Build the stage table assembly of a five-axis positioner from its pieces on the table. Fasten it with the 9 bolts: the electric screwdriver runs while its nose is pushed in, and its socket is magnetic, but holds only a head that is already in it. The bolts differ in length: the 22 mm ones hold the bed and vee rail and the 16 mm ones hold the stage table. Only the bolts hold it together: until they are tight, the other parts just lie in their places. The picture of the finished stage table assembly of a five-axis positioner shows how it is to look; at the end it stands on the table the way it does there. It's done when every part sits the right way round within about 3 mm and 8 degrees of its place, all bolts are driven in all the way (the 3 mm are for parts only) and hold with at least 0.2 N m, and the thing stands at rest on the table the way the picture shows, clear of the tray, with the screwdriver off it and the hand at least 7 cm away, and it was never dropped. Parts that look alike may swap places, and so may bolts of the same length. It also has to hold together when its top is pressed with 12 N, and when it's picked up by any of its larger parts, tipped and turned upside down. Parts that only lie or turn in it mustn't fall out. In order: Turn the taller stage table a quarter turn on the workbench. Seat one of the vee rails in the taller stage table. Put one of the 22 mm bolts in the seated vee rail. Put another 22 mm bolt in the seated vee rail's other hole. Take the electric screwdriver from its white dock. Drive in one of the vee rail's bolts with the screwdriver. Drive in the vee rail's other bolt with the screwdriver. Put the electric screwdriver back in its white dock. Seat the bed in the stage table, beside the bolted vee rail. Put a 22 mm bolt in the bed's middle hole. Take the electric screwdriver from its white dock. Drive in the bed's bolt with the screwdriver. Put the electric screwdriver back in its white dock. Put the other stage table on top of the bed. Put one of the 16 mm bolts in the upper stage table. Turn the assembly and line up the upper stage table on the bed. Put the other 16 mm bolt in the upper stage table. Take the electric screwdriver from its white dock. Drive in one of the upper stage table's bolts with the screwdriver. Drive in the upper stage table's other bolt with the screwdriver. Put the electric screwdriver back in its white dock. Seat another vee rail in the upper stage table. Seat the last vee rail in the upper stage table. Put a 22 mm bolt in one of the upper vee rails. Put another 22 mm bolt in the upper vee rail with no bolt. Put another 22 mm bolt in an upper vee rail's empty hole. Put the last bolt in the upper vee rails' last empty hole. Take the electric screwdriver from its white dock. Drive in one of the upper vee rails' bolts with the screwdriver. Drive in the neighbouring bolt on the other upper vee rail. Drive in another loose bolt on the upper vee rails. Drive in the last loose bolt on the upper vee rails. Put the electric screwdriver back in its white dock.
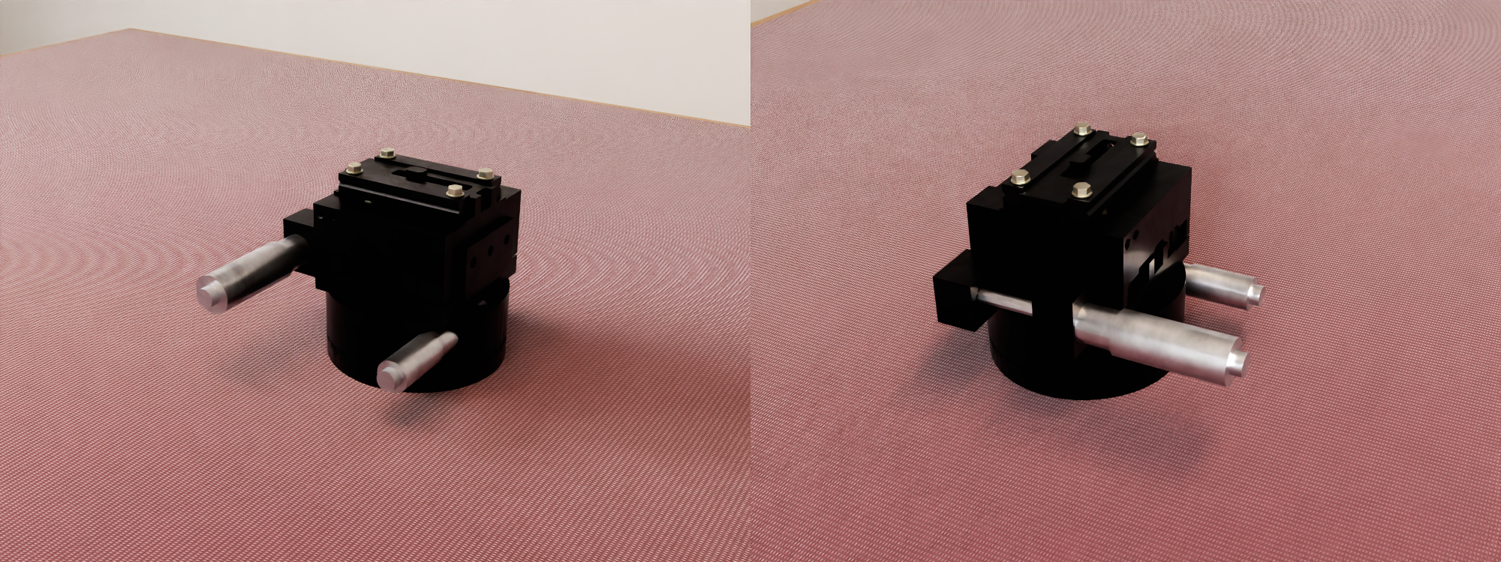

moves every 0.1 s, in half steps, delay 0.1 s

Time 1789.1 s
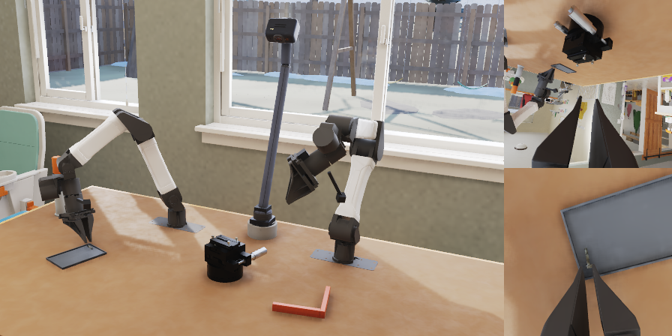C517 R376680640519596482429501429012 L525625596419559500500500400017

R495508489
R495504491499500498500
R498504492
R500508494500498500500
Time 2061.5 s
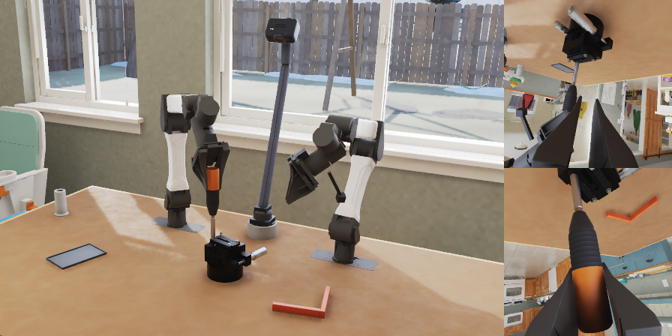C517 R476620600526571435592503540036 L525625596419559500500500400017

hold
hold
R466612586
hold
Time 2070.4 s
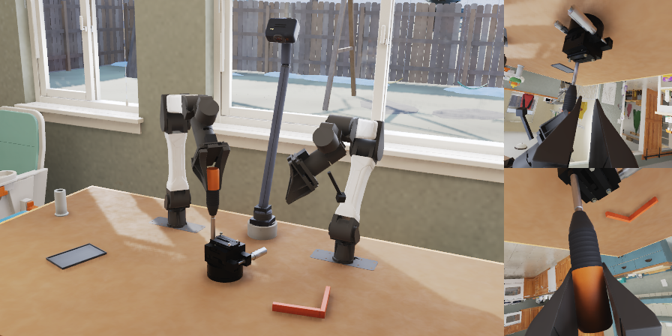C517 R476620599527570434591503540036 L525625596419559500500500400017

R490522522517502507500
R494502508507500502500
R499482496498500499500
R506458486486500496500
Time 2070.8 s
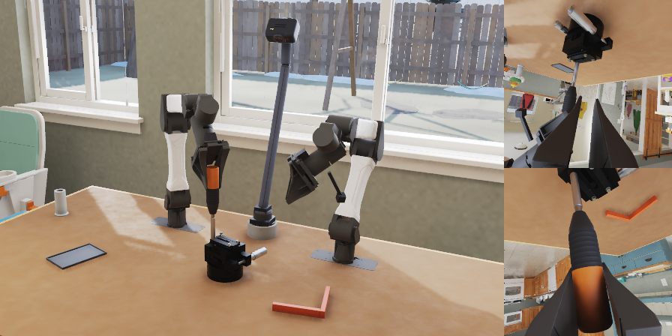C517 R475619599527569433592503540036 L525625596419559500500500400017

R507442483484500495500
R505432482
R507418488481500493500
R509402495479498492500
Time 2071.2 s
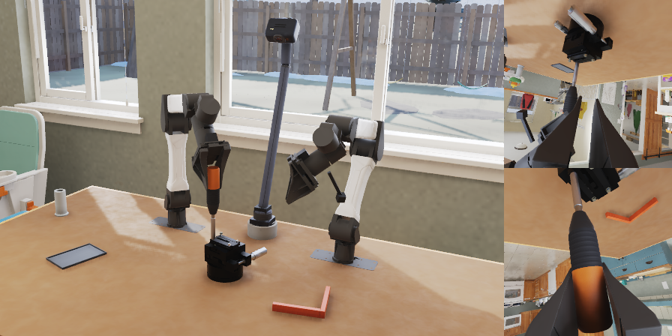C517 R476618598526571435592503540036 L525625596419559500500500400017

R514388506476494491500
R522392512476492491500
R529426512481490491500
R528462510483490493500
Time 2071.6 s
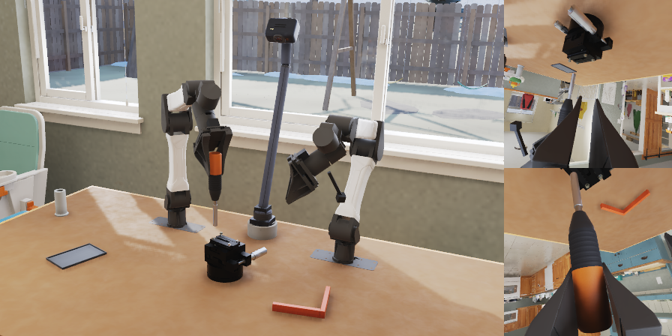C517 R478608601529568433590503543036 L525625596419559500500500400017

R525482505486492494500
R520486504
R515476500
hold
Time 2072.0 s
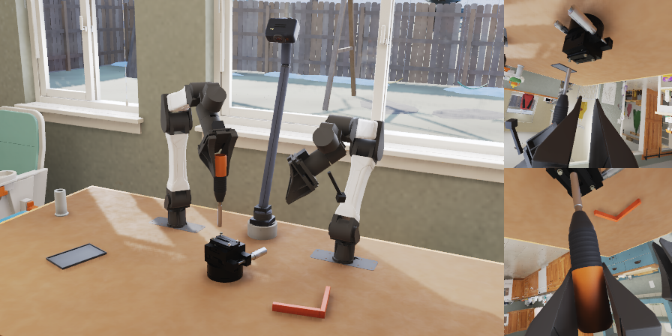C517 R481611604531570436588504547036 L525625596419559500500500400017

R509456487480498489500
hold
hold
hold
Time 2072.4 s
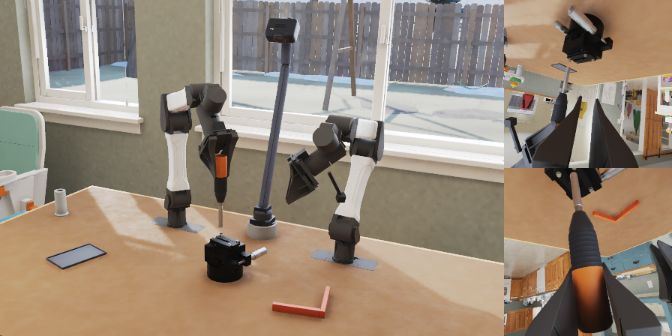C517 R481612605532570436588504547036 L525625596419559500500500400017

R509458487483500491500
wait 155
R509462487
R511466488
R511468488483498491500
R512468486
R512470484
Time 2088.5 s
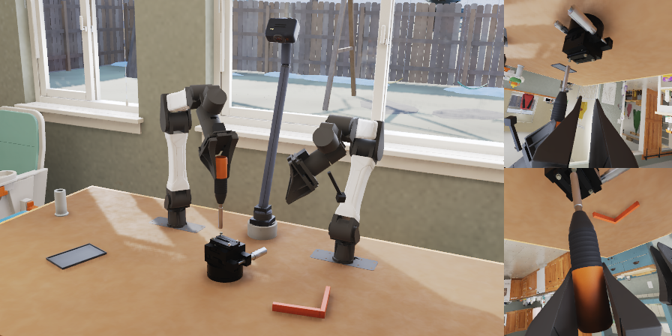C517 R481613605532570436588504548036 L525625596419559500500500400017

R512472484
R512472486483500491500
R512472484485500492500
R511468482
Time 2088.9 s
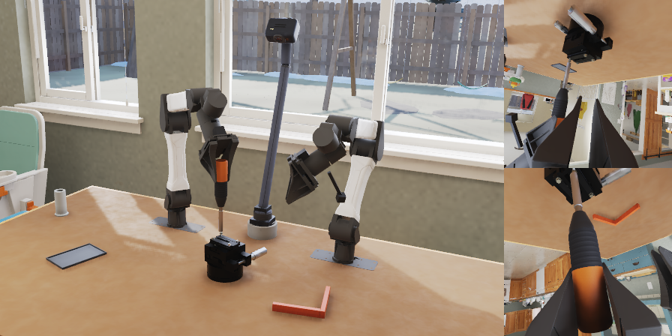C517 R481615605532570436588504548036 L525625596419559500500500400017

R511468482485500492500
R514472485488498493500
R515474489
R512474490490500495500
